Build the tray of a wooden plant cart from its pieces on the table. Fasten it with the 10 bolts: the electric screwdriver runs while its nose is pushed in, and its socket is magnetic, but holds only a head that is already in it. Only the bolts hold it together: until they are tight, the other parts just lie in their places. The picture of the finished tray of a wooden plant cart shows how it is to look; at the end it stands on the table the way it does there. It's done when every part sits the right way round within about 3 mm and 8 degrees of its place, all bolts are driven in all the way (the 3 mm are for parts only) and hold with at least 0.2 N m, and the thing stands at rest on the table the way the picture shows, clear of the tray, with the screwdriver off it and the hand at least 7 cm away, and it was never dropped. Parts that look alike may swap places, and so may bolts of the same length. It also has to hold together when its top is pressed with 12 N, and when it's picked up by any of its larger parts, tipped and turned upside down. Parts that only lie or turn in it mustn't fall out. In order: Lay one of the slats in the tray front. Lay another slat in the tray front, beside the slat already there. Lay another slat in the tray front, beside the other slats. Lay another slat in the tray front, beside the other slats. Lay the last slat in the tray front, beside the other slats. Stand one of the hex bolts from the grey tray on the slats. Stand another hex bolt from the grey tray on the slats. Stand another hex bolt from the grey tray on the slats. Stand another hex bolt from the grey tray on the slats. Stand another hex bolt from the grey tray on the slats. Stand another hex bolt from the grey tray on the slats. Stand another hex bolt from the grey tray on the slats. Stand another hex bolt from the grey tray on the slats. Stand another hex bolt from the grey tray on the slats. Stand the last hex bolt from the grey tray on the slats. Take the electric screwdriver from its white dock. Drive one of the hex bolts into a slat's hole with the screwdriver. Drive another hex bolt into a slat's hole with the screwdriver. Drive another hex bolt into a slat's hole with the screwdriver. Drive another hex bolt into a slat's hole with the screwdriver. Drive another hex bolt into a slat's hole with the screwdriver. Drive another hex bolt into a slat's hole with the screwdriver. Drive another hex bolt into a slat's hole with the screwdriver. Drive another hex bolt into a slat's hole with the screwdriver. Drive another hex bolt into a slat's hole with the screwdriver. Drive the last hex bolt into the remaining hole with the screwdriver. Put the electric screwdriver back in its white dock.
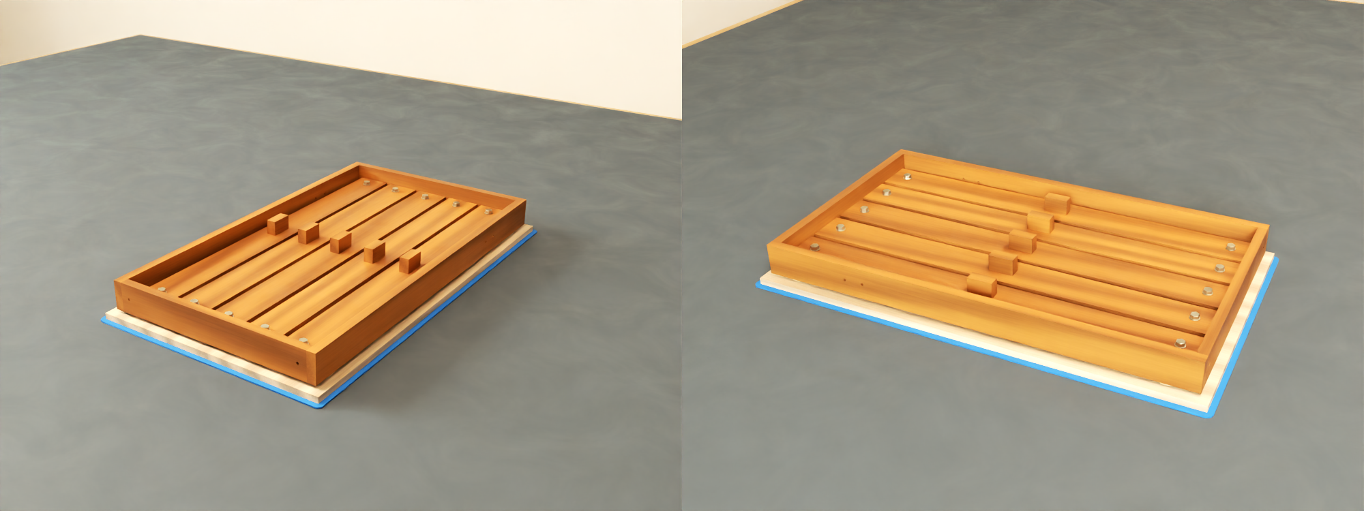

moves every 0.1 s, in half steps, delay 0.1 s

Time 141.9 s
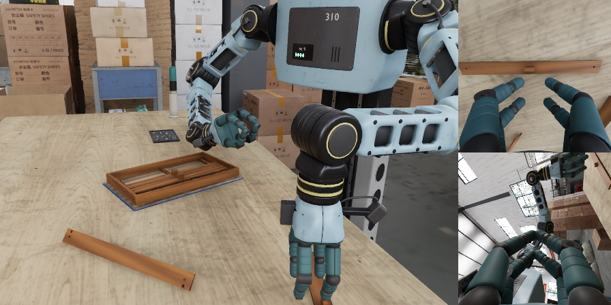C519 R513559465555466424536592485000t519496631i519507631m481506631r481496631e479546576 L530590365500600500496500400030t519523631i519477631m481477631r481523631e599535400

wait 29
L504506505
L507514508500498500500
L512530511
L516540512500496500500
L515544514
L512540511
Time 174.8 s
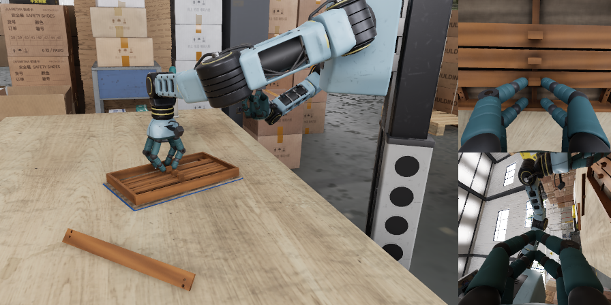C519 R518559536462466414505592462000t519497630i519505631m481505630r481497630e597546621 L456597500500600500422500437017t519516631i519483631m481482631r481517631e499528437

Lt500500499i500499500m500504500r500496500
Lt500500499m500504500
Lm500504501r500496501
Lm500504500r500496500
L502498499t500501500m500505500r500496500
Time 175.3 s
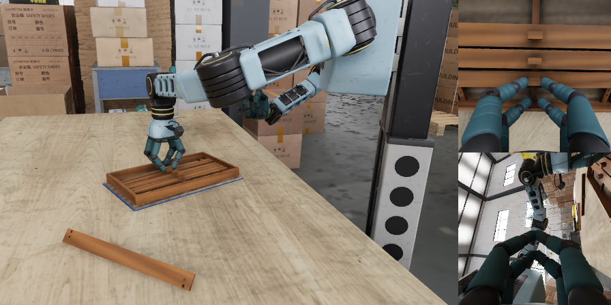C519 R518559536462466414505592462000t519497630i519505631m481505630r481497630e597546621 L456597500500600500422500437016t519516631i519483631m481488631r481512631e499529437

Lm500505500r500495500
Lm500505500r500495500
Lm500502500r500498500
Lt500496499i500505499m500505498r500496498
Lt500493498i500510497m500510495r500491495
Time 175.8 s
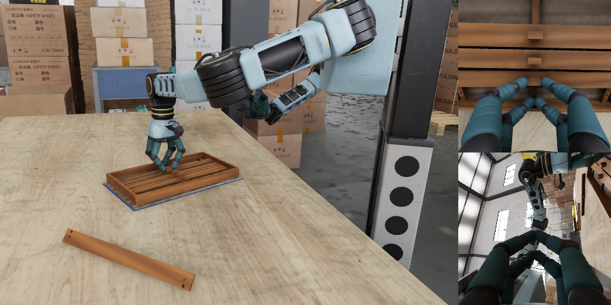C519 R518559536462466414505592462000t519497630i519505631m481505630r481497630e597546621 L456597500500600500422500437018t519516631i519483631m481493632r481507631e499528437

Lt500491497i500513495m500513493r500488493
Lr500489494
hold
Li500512496r500489495
hold
hold
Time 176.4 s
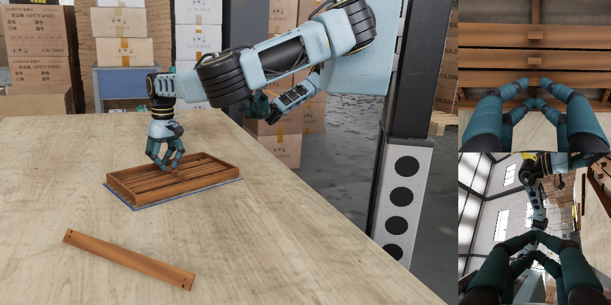C519 R518559536462466414505592462000t519497630i519505631m481505630r481497630e597546621 L456597499500600500422500437013t519514630i519485630m481495630r481506630e499528437

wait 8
L502496499
L502494499
L503492497
hold
hold
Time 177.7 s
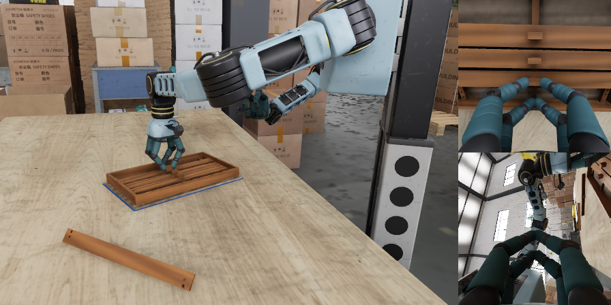C519 R518559536462466414505592462000t519497630i519505631m481505630r481497630e597546621 L456596499500600500422500437013t519514630i519485630m481495630r481506630e499528436

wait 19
L502498499502502499500
hold
hold
hold
hold
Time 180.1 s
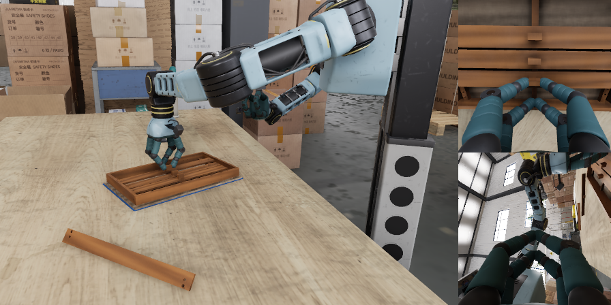C519 R518559536462466414505592462000t519497630i519505631m481505630r481497630e597546621 L456596499501600500422501438013t519514630i519485631m481495630r481506630e499528436

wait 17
L502500499
hold
L499502498i500512495
L500504500
L500504500
L502506499
hold
hold
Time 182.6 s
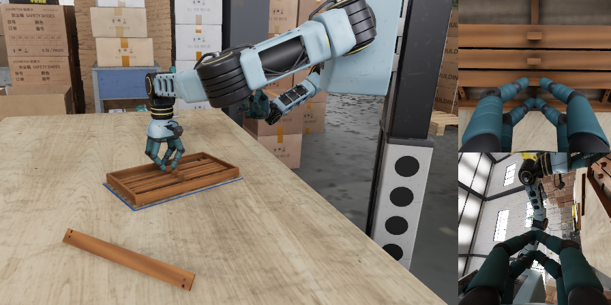C519 R518559536462466414505592462000t519497630i519505631m481505630r481497630e597546621 L456597499501600500422501438013t519514630i519485631m481495630r481506630e499528436

Lt500496499i500507498m500506497r500494497
Lt500499500i500501500m500501500r500499500
Lt500502500i500498500m500498500r500502500
Lt500504500i500496500m500496500r500504500
Lt500509500i500492500m500488500r500513500
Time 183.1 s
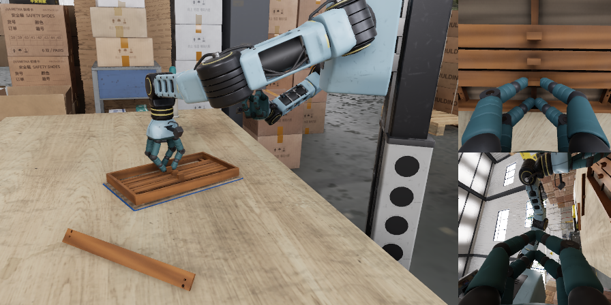C519 R518559536462466414505592462000t519497630i519505631m481505630r481497630e597546621 L456597499501600500422501438016t519515630i519483631m481493631r481508631e499529436

L502500499t500510500i500491500m500486500r500513500
Lt500510500i500491500
Lt500507500i500496500
L502498499t500501501i500503500r500503500
L502494499t500498500i500505499m500503499r500497499
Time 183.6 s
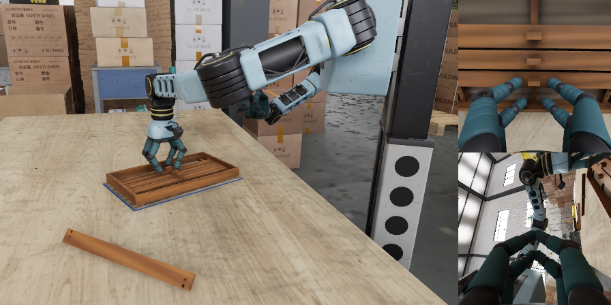C519 R518559536462466414505592462000t519497630i519505631m481505630r481497630e597546621 L456597499501600500422501438038t519527630i519473631m481479631r481521631e499529436

L502482499t500494499i500509498m500508498r500492498
L502462499t500491498i500512496m500513496r500487496
L502448499
L502444499t500501501i500496502m500493502r500508502
L502456499
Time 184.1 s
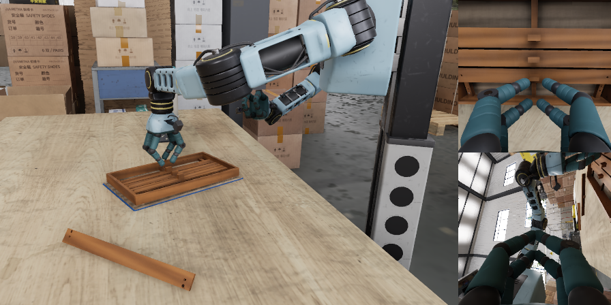C519 R518559536462466414505592462000t519497630i519505631m481505630r481497630e597546621 L456593499501600501422501438017t519519629i519485628m481489628r481511628e499527435

L502472499m500489503
L502486499t500501501
hold
hold
hold
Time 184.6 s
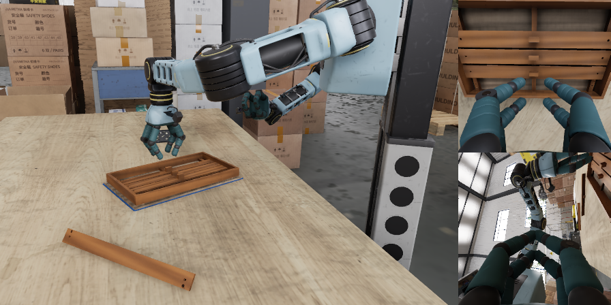C519 R518559536462466414505592462000t519497630i519505631m481505630r481497630e597546621 L456587499501600501422501438028t519522631i519478631m481478631r481522631e498525435

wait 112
L502496499
L502492496500502500500
L501486483500508500500t500501500i500499500m500499500r500501500
L500482463500514500500
L499482435500526500500
L498484406500538500500
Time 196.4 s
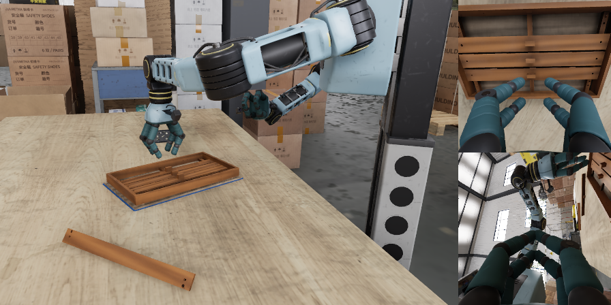C519 R518559536462466414505592462000t519497630i519505631m481505630r481497630e597546621 L456585496501600500419501441029t519523631i519477631m481477631r481523631e499524433

L498486379500548500500
L498488364500556500500
L500490357498558501500
L498492358498558501500
L498492361498556501500
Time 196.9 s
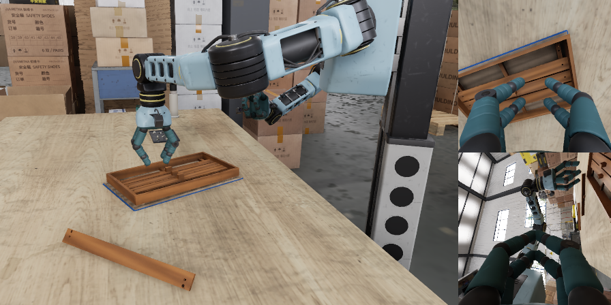C519 R518559536462466414505592462000t519497630i519505631m481505630r481497630e597546621 L455583473500600501404500471030t519523631i519477631m481477631r481523631e505520417

L498490361499558498500
L499490360499558498500
L501490358498560501500
L501492356498560501500
L500492354498562501500
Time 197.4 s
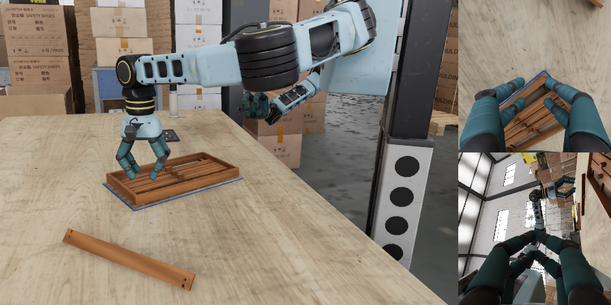C519 R518559536462466414505592462000t519497630i519505631m481505630r481497630e597546621 L454582445500600500400500510030t519523631i519477631m481477631r481523631e515515403

L498494361498558501500
L498494374498552501500
L500494397497542500500
L502494424497532500500
L502496451500522500500
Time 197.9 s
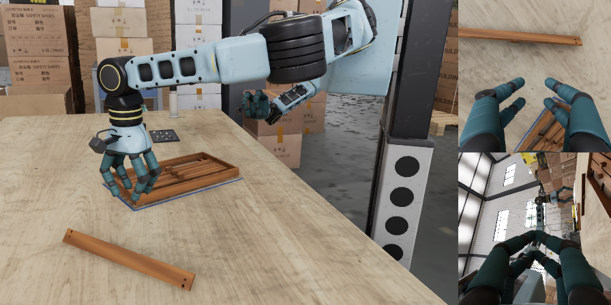C519 R518559535462466414505592462000t519497630i519505631m481505630r481497630e597546621 L453581421500600500410500544030t519523631i519477631m481477631r481523631e524511396

L503498473
hold
L503498497
hold
hold
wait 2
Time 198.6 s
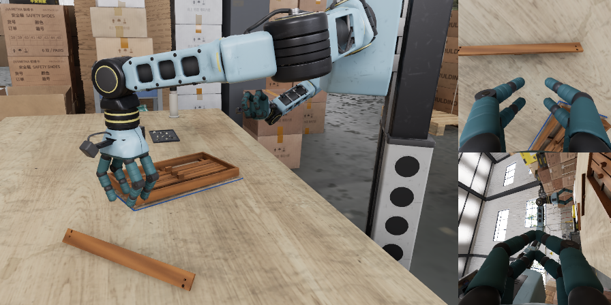C519 R518559535462466414505592462000t519497630i519505631m481505630r481497630e597546621 L453581416500600500414500550030t519523631i519477631m481477631r481523631e526511395

hold
B500501501
B499508506
B497520515
L502500496500500500500 B494533525
L501504489 B492544534
B491553540
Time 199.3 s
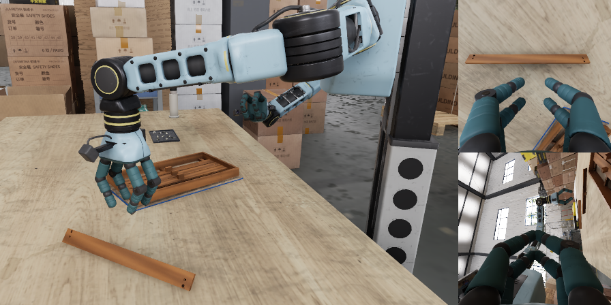C519 R516559526466466413507592461000t519497630i519505631m481505630r481497630e592546613 L456580404500600500412500547030t519523631i519477631m481477631r481523631e529511385

B490558544
B489559545
B489556544
B490551540
B492543533
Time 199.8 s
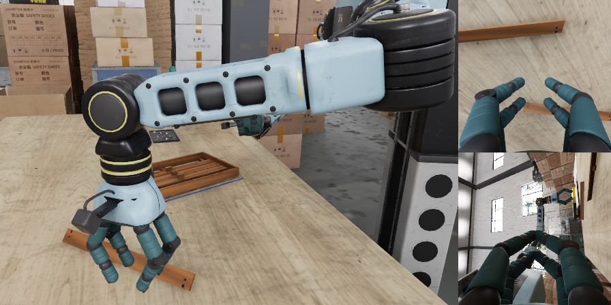C519 R512559483480466408512592464000t519497630i519505631m481505630r481497630e573546582 L471581353500600500406500533030t519523631i519477631m481477631r481523631e547511347

B495531524
B497518514
hold
hold
hold
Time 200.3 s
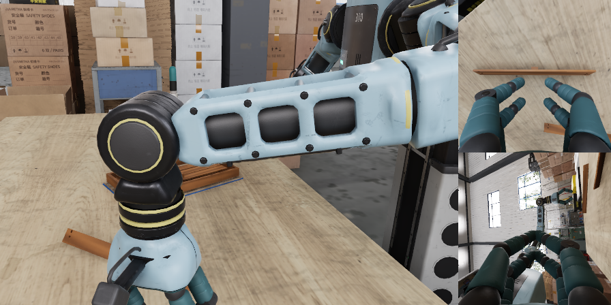C519 R513559462487466407515592464000t519497630i519505631m481505630r481497630e566546566 L482581330500600500403500525030t519523631i519477631m481477631r481523631e558511329

hold
hold
hold
hold
hold
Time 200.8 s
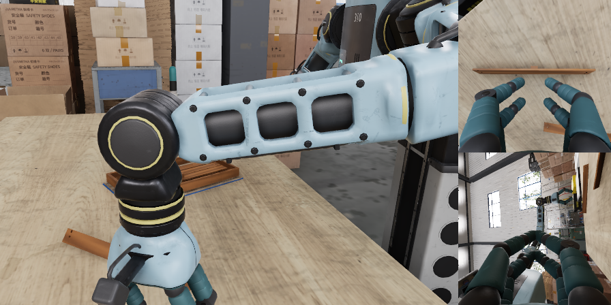C519 R513559463487466407515592464000t519497630i519505631m481505630r481497630e566546566 L482581330500600500403500526030t519523631i519477631m481477631r481523631e558511330

hold
hold
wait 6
L501502502
L498508504
L497516505
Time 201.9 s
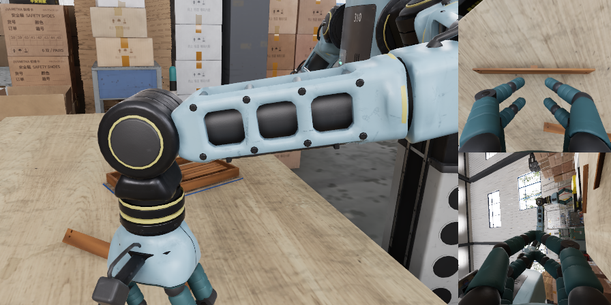C519 R513559463487466407515592464000t519497630i519505631m481505630r481497630e566546566 L482581330500600500403500526030t519523631i519477631m481477631r481523631e558511330

L497524505500502500500
L497530505
L498536504
L500534506
L501526504
